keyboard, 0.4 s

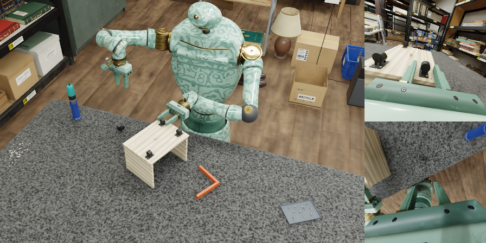R -278 1058 1468, 0 100 -1, -83 0 56, 44. L -69 1140 1294, -67 1 -74, -74 -1 67, 42. Base. Camera 2087, 1 66 75, 100 -2 0

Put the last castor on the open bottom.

R> a3 f31 s6 q30 j1 L> d9 r33 s1 i3
